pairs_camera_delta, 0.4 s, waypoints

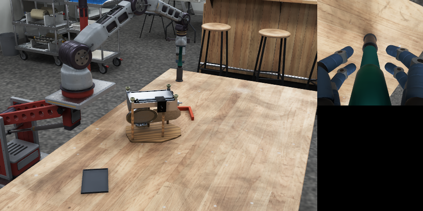R 135 -290 2374, -2 92 40, 7 -40 91, 57, tips 18 -37 146, 18 36 147, -18 36 146, -18 -36 147. Base. Camera 825, 2 -92 -40

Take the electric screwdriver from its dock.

position x=+0 y=+0 z=+0 grip=-4 thumb thumb_x=+0 thumb_y=+3 thumb_z=+0 index index_x=+0 index_y=-4 index_z=+0 middle middle_x=+0 middle_y=-4 middle_z=+0 ring ring_x=+0 ring_y=+4 ring_z=+0 | base forward=+0 left=+0 turn_left=+0.0
